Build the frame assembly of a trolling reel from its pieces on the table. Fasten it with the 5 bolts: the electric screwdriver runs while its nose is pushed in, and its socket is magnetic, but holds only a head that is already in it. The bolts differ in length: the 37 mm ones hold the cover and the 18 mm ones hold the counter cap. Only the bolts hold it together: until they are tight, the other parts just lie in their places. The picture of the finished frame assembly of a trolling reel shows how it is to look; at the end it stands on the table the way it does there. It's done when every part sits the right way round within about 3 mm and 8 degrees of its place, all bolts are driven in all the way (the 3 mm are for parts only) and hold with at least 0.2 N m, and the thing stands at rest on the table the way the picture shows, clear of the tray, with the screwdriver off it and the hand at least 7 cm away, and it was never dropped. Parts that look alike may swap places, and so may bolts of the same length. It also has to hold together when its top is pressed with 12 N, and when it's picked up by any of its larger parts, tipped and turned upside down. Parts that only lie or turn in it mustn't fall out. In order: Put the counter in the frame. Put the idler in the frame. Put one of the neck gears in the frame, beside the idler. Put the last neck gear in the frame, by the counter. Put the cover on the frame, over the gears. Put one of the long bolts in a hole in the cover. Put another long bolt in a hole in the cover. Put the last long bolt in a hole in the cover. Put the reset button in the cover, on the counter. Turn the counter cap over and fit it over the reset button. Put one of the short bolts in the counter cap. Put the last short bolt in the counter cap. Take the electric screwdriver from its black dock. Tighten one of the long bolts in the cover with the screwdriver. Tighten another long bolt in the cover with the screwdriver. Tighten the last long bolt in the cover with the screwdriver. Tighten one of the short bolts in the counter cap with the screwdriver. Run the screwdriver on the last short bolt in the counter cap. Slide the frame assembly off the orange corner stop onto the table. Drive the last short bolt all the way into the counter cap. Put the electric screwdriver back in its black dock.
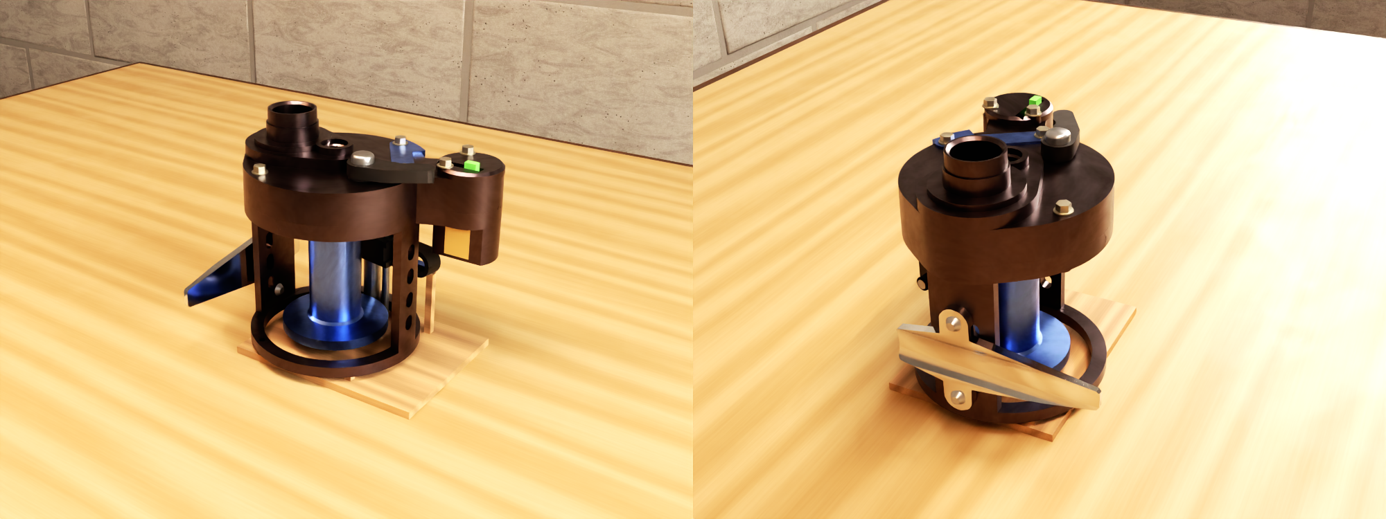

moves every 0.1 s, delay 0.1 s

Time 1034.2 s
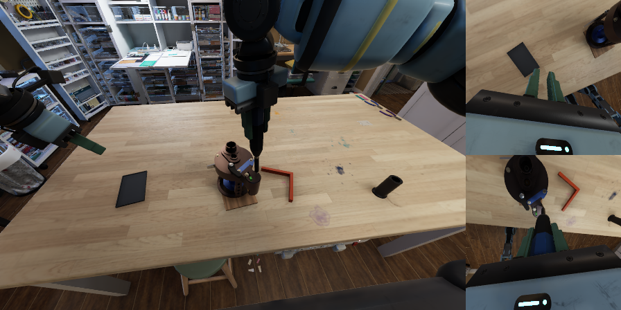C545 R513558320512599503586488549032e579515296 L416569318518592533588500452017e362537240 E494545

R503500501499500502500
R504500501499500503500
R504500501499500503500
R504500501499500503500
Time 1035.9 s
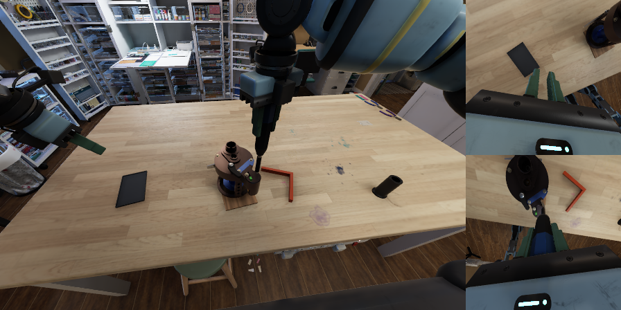C545 R518558322501600499587500549032e587519295 L415569318518592533588500452017e362537240 E494545

hold
hold
R501503500
R500503500
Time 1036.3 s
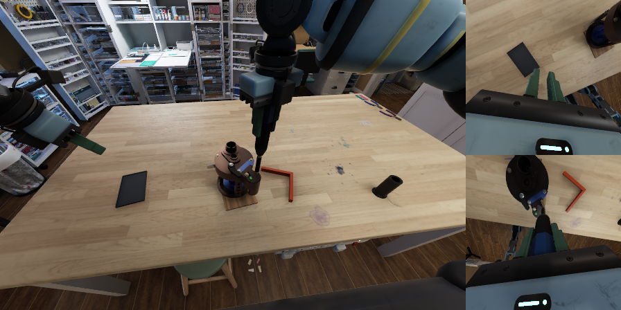C545 R518558322501600499587500549032e588519295 L416569318518592533588500452017e362537240 E494545

hold
R500503500
R501504500
hold
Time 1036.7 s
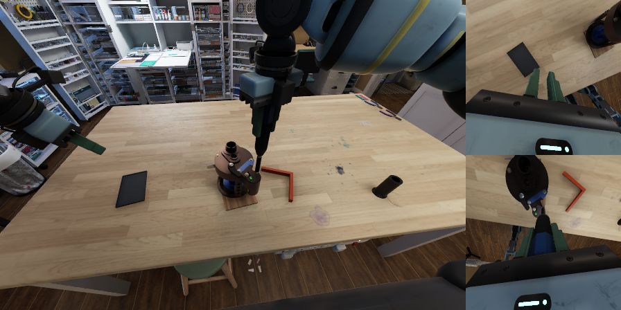C545 R518559322501600499587500550032e588519295 L416569318518592533588500452017e362537240 E494545

hold
hold
R500504499
hold
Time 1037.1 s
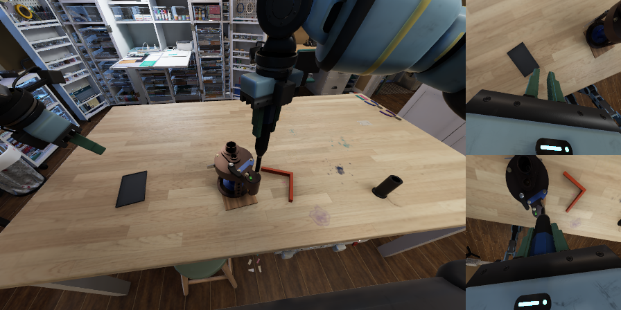C545 R518559322500600499587500549032e588519295 L416569318518592533588500452017e362537240 E494545

hold
R501504500
hold
R500505500
hold
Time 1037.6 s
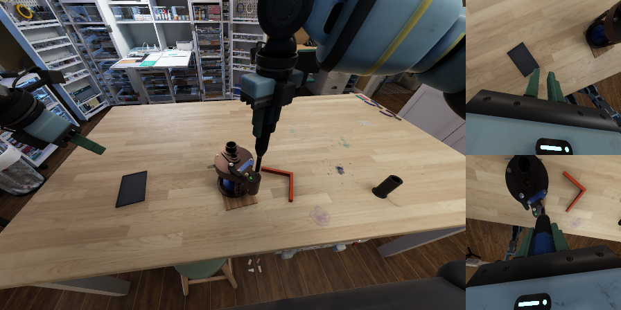C545 R518559322500600499587501549032e588519295 L416569318518592533588500452017e362537240 E494545

R500505499
hold
R500506500
hold
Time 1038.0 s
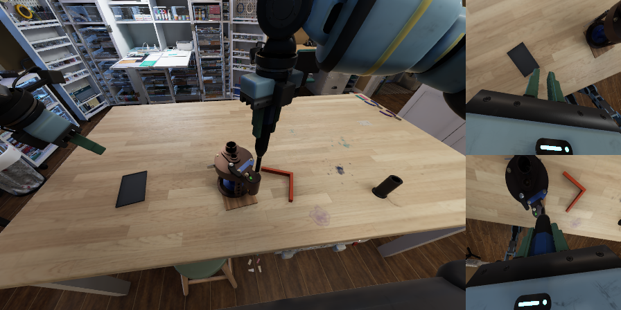C545 R518559322500600499587500549032e588519295 L416569318518592533588500452017e362537240 E494545

hold
R500507500
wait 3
R500508500
hold
hold
R500509500
hold
R500499501500500500500
hold
R500501500
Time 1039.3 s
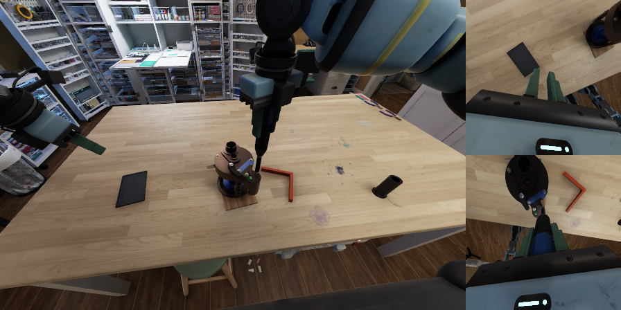C545 R518558322501600499587500549032e587519295 L416569318518593533588500452017e362537240 E494545

hold
hold
hold
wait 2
R500499499
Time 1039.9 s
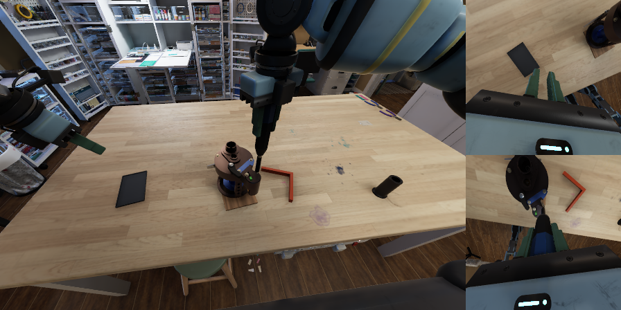C545 R518558322501600499587500549032e587519295 L416569318518592533588500452017e362537240 E494545

R501498499500501500500
R501500499
R501502499
R500503499
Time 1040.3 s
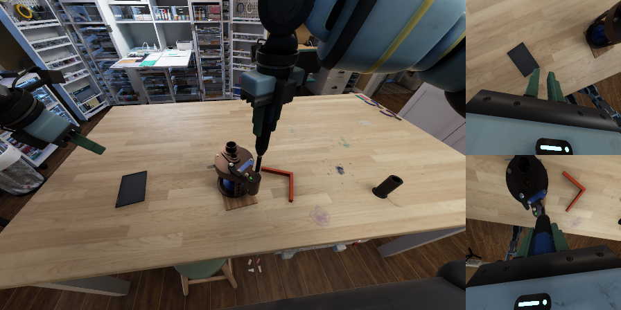C545 R518558322500600499587500549032e588519294 L416569318518592533588500452017e362537240 E494545

R500503500
hold
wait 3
R500503499
hold
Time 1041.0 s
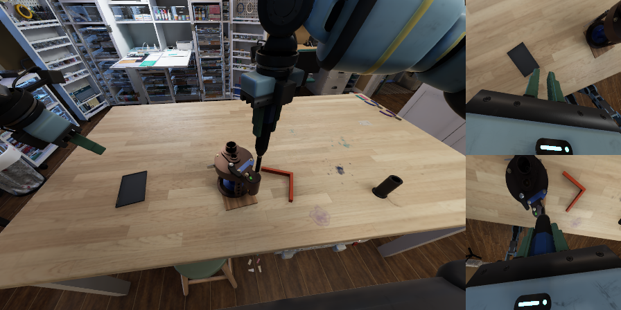C545 R518558322500600499587500548032e588519295 L416569318518592533588500452017e362537240 E494545

R501503500
R501504500
hold
hold
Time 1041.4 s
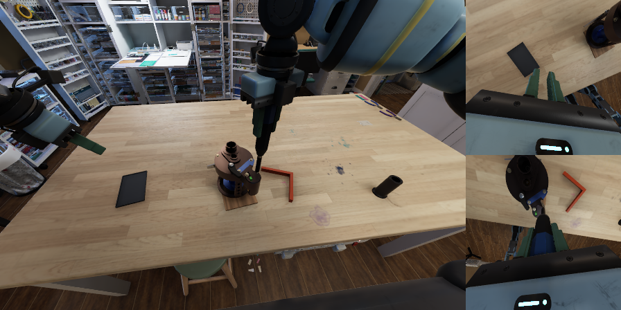C545 R518559322500600499587500549032e588520295 L416569318518592533588500452017e362537240 E494545

R500503500
R499504499
hold
R500504500
hold
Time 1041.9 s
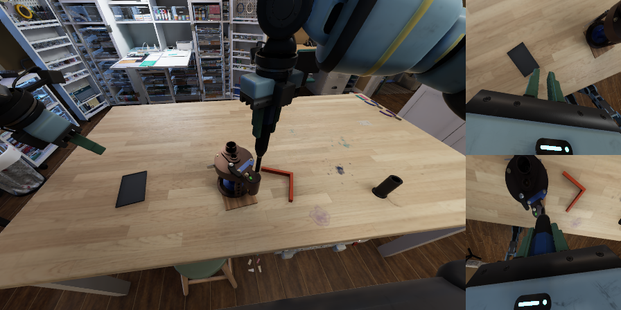C545 R518559322501600499587500548032e588520295 L416569318518592533588500452017e362537240 E494545

hold
hold
R501504500
hold
R500505500
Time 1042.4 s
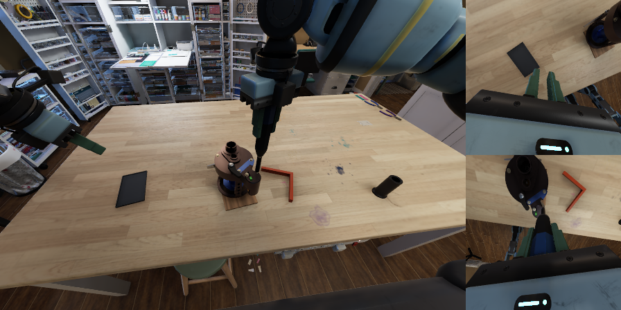C545 R518559322500600499587500548032e588520295 L416569318518592533588500452017e362537240 E494545

hold
R500505499
hold
R501506500
hold
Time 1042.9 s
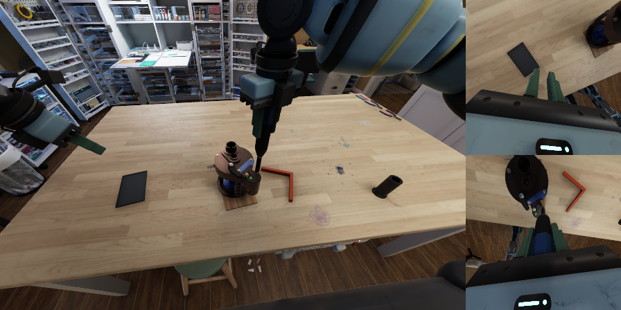C545 R518559322500600499587500548032e588520295 L416569318518592533588500452017e362537240 E494545

R501507500
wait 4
R501508500
hold
R501509500
R500509500
hold
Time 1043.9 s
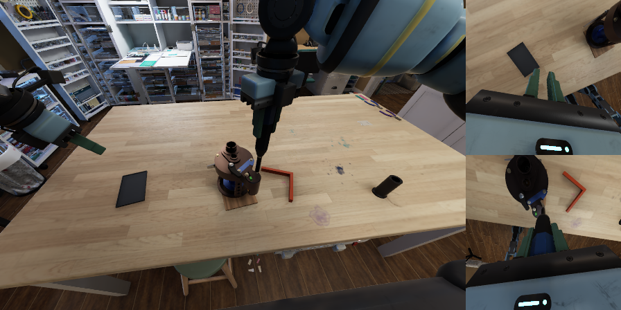C545 R518559322500600500587500548032e588520295 L416569318518592533588500452017e362537240 E494545

hold
hold
R500499501500500500500
hold
hold
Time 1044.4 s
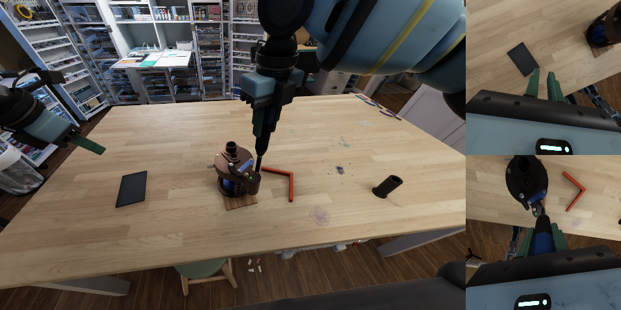C545 R518558322500600499588500548032e588519295 L416569318518593533588500452017e362537240 E494545

hold
hold
hold
hold
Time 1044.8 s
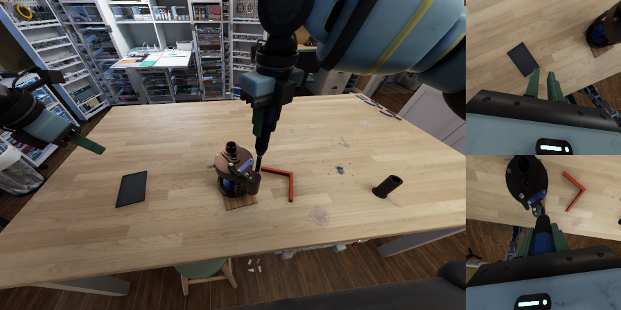C545 R518558322500600499588500548032e588520295 L416569318518592533588500452017e362537240 E494545

hold
hold
R500501500
R500501500500499500500
R500502500
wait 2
R500502500
hold
R500503500
hold
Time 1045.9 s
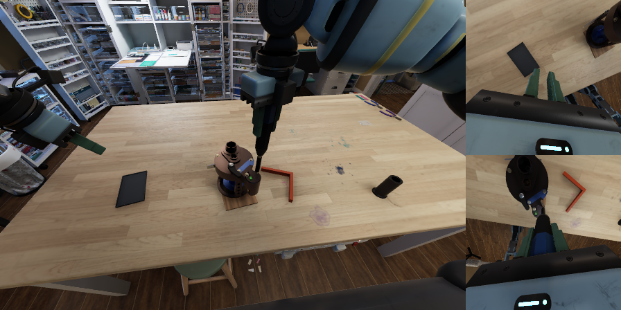C545 R518558322500600499587500549032e588520295 L416569318518592533588500452017e362537240 E494545

R500503500
hold
hold
R500503500
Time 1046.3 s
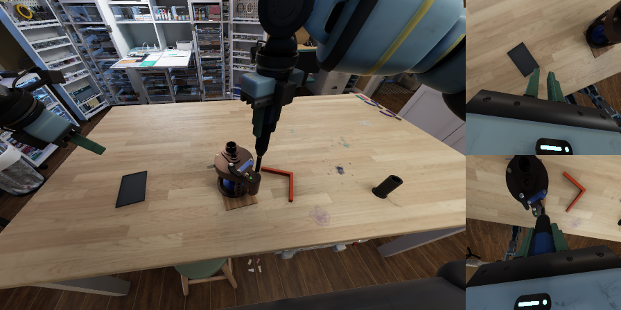C545 R518559322500600499587500549032e588520295 L416569318518592533588500452017e362537240 E494545

hold
hold
R500504501
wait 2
R500504500
hold
R500504500
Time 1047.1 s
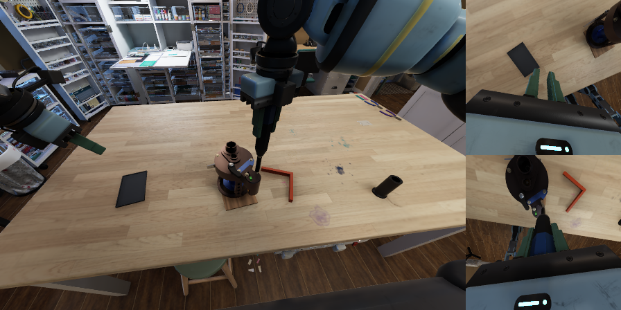C545 R518559322500600499587500549032e588520295 L416569318518592533588500452017e362537240 E494545

hold
R500505500
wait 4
R500506500
hold
hold
R500507500
R500507501
hold
R500508501
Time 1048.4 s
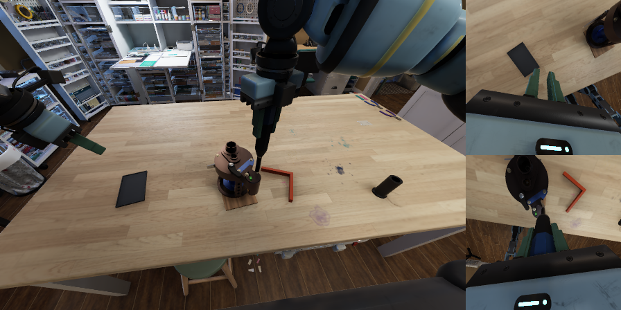C545 R518559322500600499587500549032e588520295 L416569318518592533588500452017e362537240 E494545

hold
hold
R500509501
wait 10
R500507501
R500504501
R500502501
R500499500
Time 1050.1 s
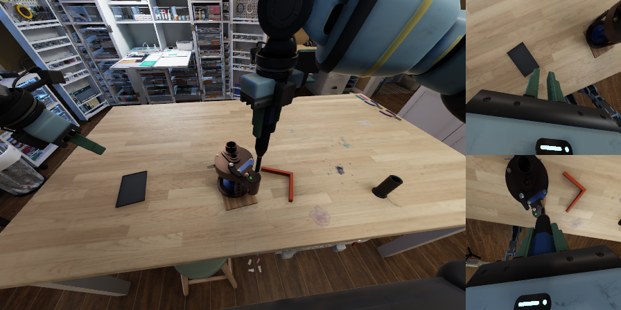C545 R518559322500600499587500549032e588520295 L416569318518592533588500452017e362537240 E494545

R500499500
hold
R500502501
hold
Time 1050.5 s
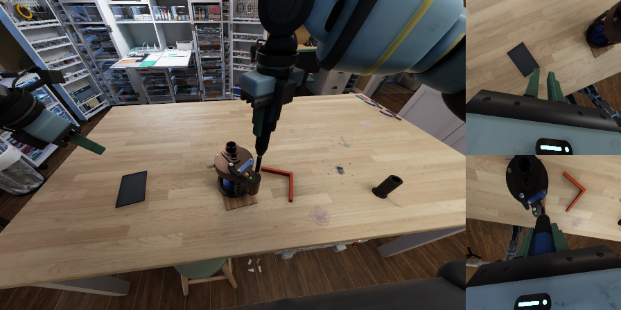C545 R518558322500600499587501549032e588520295 L416569318518592533588500452017e362537240 E494545

hold
R500503500
hold
hold
R500503500
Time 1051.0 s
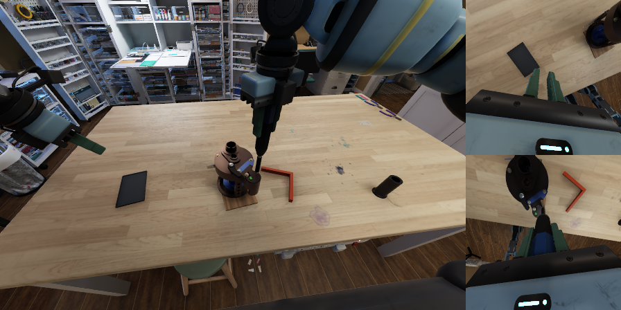C545 R518558322500600499587500550032e588520295 L416569318518592533588500452017e362537240 E494545

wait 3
R500503500
hold
R500504500
hold
hold
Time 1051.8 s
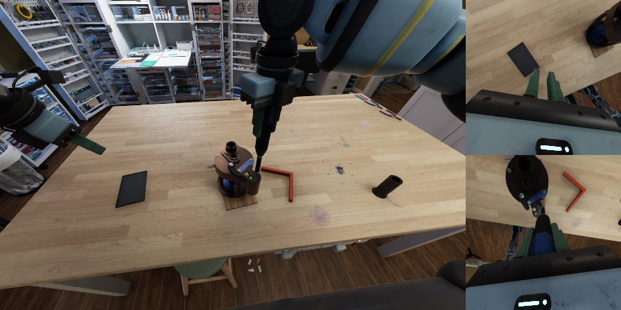C545 R518559322500600499587500549032e588520295 L416569318518592533588500452017e362537240 E494545

R501504501
hold
R500504500
hold
R500504500500500499500
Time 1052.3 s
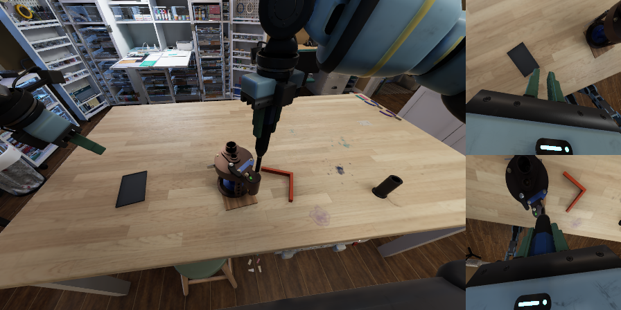C545 R518559322500600499587501549032e588520295 L416569318518592533588500452017e362537240 E494545

R500505500
hold
hold
R500506500
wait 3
R501507500
hold
hold
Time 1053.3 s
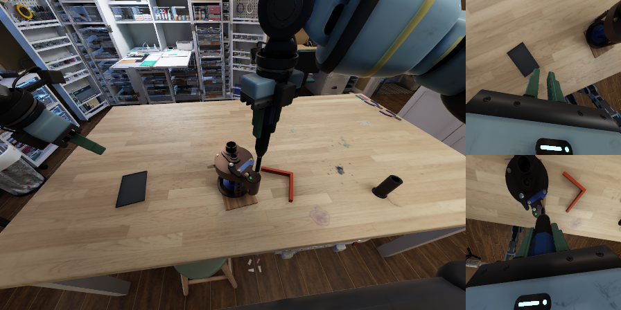C545 R518559322500600500587500549032e588520295 L416569318518592533588500452017e362537240 E494545

R500508501
hold
hold
hold
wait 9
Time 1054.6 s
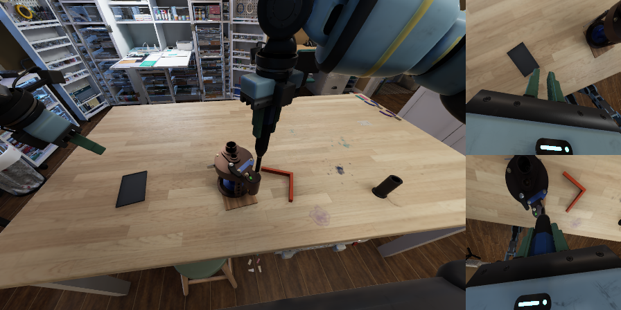C545 R518559322500600499587500549032e588520295 L416569318518592533588500452017e362537240 E494545

hold
hold
hold
hold
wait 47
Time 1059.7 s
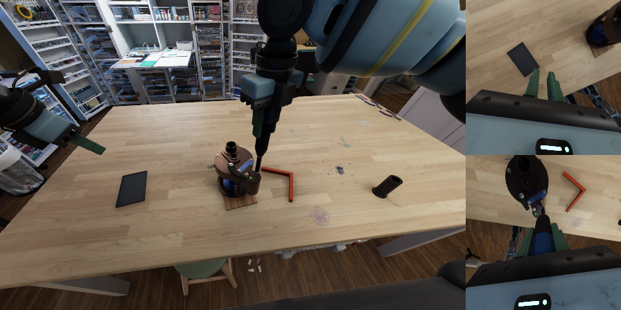C545 R518559322500600499587500549032e588520295 L416569318518592533588500452017e362537240 E494545

hold
hold
hold
hold
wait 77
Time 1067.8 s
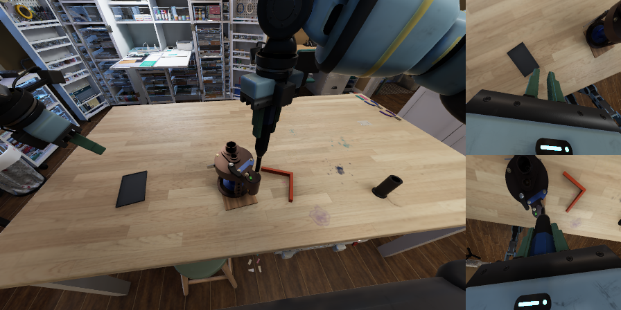C545 R518559322500600499587500549032e588520295 L416569318518592533588500452017e362537240 E494545

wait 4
R500507500
R500505500
R500502500
R500500500
R501498500
R501498500
R501497500
